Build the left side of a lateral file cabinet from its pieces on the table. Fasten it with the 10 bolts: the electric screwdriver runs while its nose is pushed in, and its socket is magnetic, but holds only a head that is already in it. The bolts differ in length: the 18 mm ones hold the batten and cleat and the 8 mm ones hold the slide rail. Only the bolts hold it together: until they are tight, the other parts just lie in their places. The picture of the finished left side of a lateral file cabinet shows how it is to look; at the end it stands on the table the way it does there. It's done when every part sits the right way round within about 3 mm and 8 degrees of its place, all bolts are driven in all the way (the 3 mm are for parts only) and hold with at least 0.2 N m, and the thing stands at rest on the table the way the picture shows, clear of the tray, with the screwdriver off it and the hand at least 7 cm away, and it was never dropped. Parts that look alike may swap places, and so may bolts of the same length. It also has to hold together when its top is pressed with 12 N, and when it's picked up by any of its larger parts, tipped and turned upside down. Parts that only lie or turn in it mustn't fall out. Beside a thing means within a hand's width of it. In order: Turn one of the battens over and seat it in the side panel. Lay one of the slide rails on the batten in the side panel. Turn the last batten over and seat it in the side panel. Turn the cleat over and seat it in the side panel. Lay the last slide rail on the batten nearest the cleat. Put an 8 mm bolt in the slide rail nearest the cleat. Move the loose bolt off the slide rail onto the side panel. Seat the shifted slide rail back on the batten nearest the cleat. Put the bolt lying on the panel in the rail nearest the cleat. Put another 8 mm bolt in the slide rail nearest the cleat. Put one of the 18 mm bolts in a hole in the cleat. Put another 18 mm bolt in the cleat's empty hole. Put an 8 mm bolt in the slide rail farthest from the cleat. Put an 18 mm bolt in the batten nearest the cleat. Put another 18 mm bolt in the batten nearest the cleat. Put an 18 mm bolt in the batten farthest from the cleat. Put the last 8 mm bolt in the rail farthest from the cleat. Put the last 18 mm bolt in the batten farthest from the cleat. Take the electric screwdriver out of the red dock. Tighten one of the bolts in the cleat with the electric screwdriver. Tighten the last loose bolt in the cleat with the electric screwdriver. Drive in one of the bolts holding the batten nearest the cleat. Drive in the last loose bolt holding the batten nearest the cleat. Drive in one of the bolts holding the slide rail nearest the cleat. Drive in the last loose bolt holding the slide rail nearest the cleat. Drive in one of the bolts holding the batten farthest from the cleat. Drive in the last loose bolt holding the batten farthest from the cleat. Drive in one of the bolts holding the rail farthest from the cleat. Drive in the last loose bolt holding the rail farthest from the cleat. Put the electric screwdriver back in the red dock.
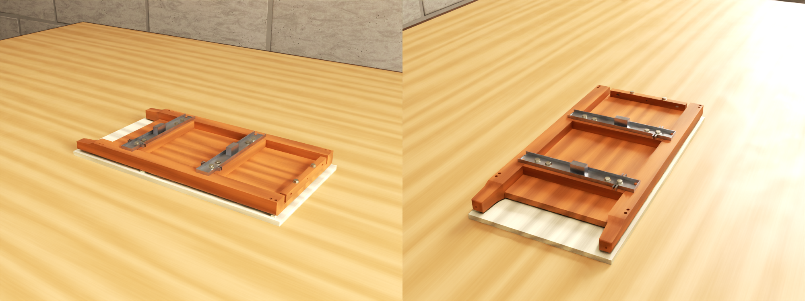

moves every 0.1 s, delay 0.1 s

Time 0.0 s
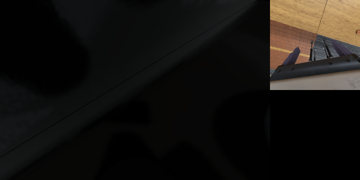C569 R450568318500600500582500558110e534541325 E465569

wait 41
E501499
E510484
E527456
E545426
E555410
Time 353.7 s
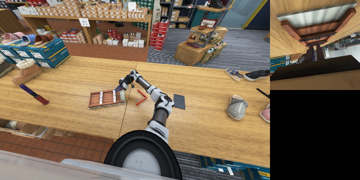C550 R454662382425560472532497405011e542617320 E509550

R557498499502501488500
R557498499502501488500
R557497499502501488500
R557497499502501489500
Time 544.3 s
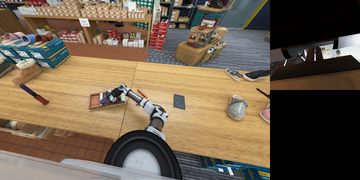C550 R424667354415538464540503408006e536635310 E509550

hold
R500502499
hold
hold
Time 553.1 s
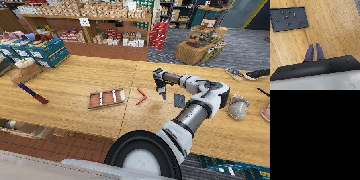C550 R567658357538585462470473409011e575570303 E509550

R556503501504502480500
R554503501504502480500
R550502501504501482500
R542500501504501485500
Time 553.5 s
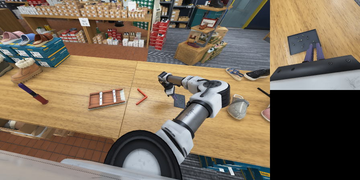C550 R590659357558573465461488409011e575569303 E509550

R530500501503501490500
R517500501502500494500
hold
R502500500
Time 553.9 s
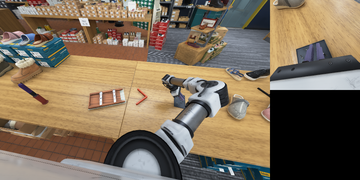C550 R604659358569565467458498409011e575570304 E509550

R500500500
hold
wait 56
R500507500
R500517500
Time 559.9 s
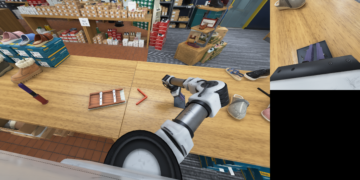C550 R604658358569564467459498409011e575570303 E509550

R500525500
R500526501e498522503
R501521501e501522500
R500514500
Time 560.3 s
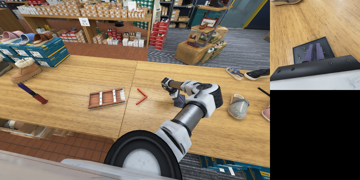C551 R605669357570564468460498408011e576576304 E509550

R501505499e502508497
R500505499
hold
R499504500
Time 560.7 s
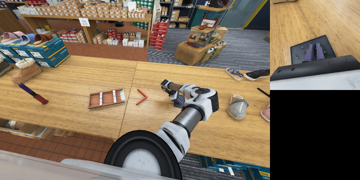C550 R604672358569564467458498409011e575581304 E509550

hold
hold
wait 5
R501501500
hold
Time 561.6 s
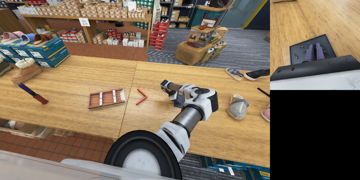C550 R604672358569564467459498409011e575581304 E509550

hold
R500501500500500500489
hold
hold
hold
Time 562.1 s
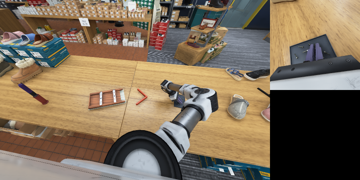C550 R604672358570564467458499409006e575582304 E509550

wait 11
R500498500
R500494500
R496486500502501500500
R489478499503502500500
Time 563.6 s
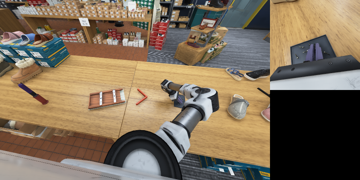C550 R604670358569564467459499409006e575581304 E509550

R479473500505502501500
R470472502508503501500
R459477503510504501500
R452483503511506502500
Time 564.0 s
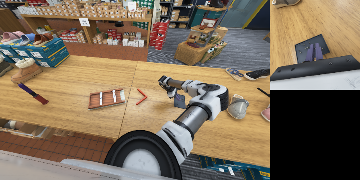C550 R594660358568568471455507411006e577573302 E509550

R448490503512506502500e499496501
R446495502513506502500
R445497502514506503500
R444498502514507503500
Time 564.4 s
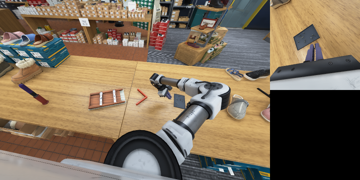C550 R573656359564574479448521417006e576571302 E509550

R444498502513507503500
R445498503513507503500
R446498502513507504500e487498515
R445499501513507504500e484495517
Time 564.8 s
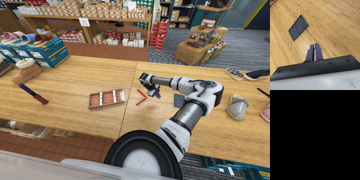C550 R553655360560579487441533426006e573572306 E509550

R444498502512507504500
R443497502512507505500
R444497502512507505500
R445498502513507505500
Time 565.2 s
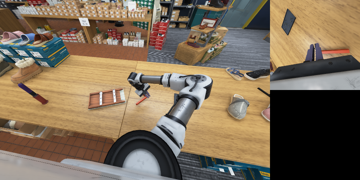C551 R528655359553585498432542440006e568572312 E509550

R445499502512508505500
R445499503512508505500
R445500503512507505500
R444501502512507506500e468498521
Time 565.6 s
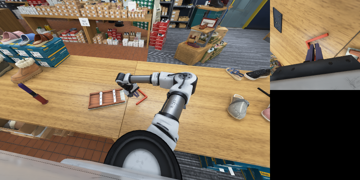C551 R505654359547588508423546456006e559576320 E509550

R444501501512508506500
R445499501512508507500
R445502500511507507500
R445502501511507507500
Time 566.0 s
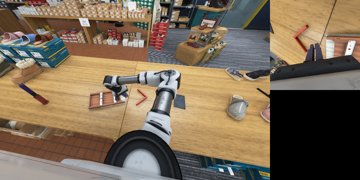C550 R482654363541590517414544474006e543577330 E509550

R445502501511508507500
R445502502511508508500
R445503503511508508500
R444503504511507508500
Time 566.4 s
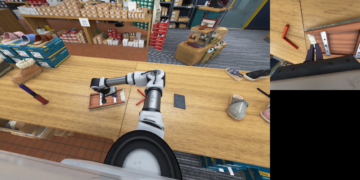C550 R459655363534590527408538490006e528581335 E509550

R444503504510507508500
R444503503510508508500
R445502502510508509500
R444502502510507509500
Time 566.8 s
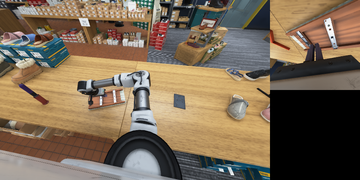C550 R436656365528589536404528506006e510585338 E509550

R444502502510507509500
R445503501510507509500
R448507501509507509500
R451511502509506509500
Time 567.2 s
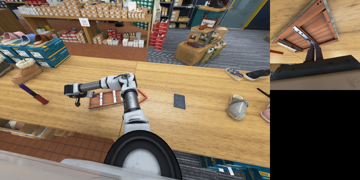C550 R416657365522587545403516518006e492588337 E509550

R462515502507504507500
R474516502505503505500
R487513502
R495509501
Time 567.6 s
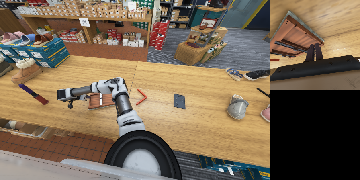C550 R399663366517584552404504526006e478593334 E509550

R499505501
R500502501500500501500
hold
hold
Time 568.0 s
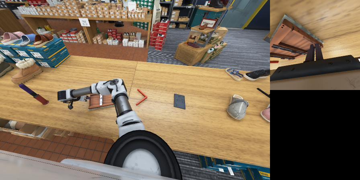C550 R398665366516584552404503526006e476594333 E509550

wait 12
R500501500
R499502500
R499503500
hold
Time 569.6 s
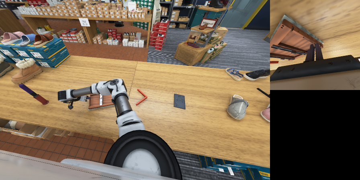C550 R398666366516584552404503526006e477595333 E509550

R500502500
R500502500
R501503500
R501504499
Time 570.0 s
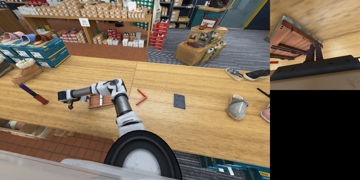C550 R398666367516584552404502526006e476595333 E509550

hold
hold
hold
hold
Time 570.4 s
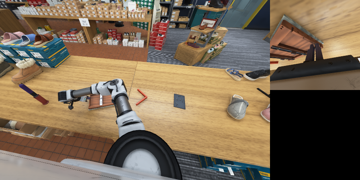C550 R398666367516583553403502526006e476595333 E509550

hold
hold
hold
hold
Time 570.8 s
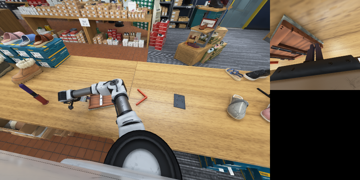C550 R398666367516583553403502526006e476595333 E509550

R501502500
R501500499
hold
R501499499
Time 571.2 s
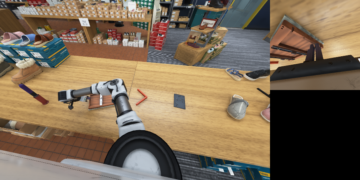C550 R398666366516584552403503526006e477595333 E509550

hold
hold
R500501500
R500502501
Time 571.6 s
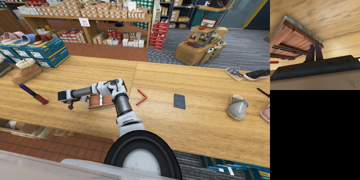C550 R399666366516584552404503526006e477595333 E509550

R500503500
R500503500
hold
hold
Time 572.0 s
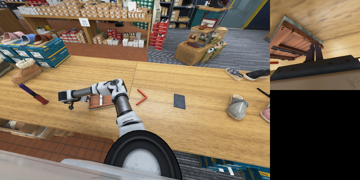C550 R399667366516584552403502526006e477595333 E509550

hold
hold
hold
hold
hold
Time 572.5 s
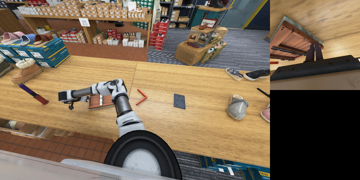C550 R399667366516584552403502526006e477595333 E509550

hold
hold
R500501499
hold
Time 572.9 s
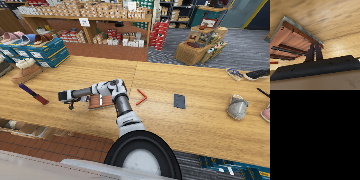C550 R399667366516584552403502526006e477595333 E509550

hold
hold
hold
hold
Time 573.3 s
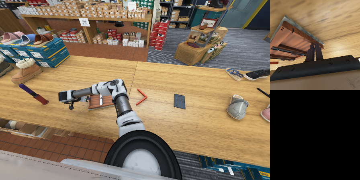C550 R398667366516584552403502526006e477595333 E509550

hold
hold
hold
R500501499500500500514
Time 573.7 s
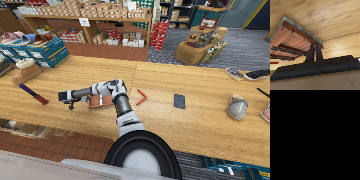C550 R398667366516584552403502526006e477595333 E509550

R500501499500500500505
hold
hold
hold
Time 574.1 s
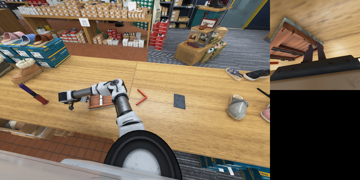C550 R398667366516584552403502526016e477595333 E509550

hold
hold
hold
hold
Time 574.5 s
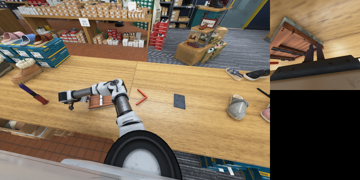C550 R398667366516584552403502526011e477595333 E509550

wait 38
R500497500
R501493501
R505489500
R510487500
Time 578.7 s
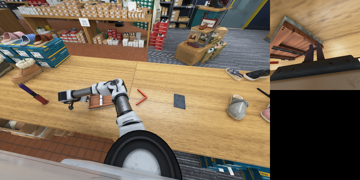C550 R399666366516584552403502526011e477595333 E509550

R522488499
R534492499501500499500
R546496499
R552498498
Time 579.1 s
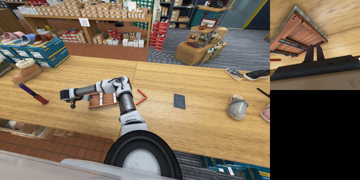C550 R407661366516583553403502526011e486592336 E509550

R555498498501500500500
R555499498
R556498498501500499500
R557499498
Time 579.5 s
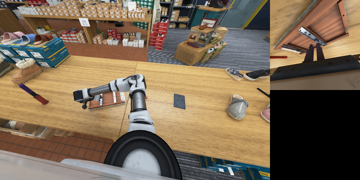C550 R429660365516582554403502525011e507590338 E509550

R556497499501501499500
R555497498
R554496497501500500500
R555497497502500499500e551485482
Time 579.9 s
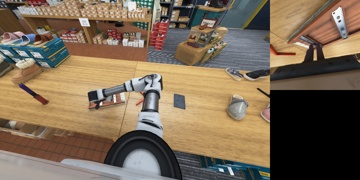C550 R452659364517582555403502526011e529587335 E509550

R555497498
R554499499
R555500499501500500500
R556498500
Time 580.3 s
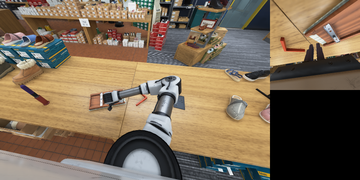C550 R472662363518580557404503526011e548585326 E509550

R556499498501500499500e544481466
R555499498501500499500
R555500499
R556502500501500500500e535484458
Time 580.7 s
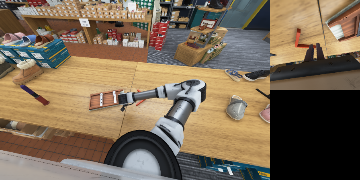C550 R495661363518579558403502526011e566579312 E509550

R556502500
R555501499502500500500
R554501498e523485456
R554502498
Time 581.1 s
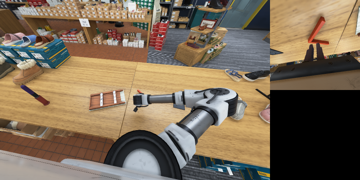C550 R518663362518578560403502526011e580573294 E509550

R554503497501500499500e515485460
R555502497
R555502497e513499455
R555501497501501500500e513508451
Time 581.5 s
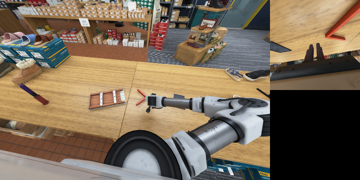C550 R542660361518577561403502526011e588563277 E509550

R555502497502501500500e511512452
R555500498502500500500e509512456
R556502498
R556503498502500500500e503509468
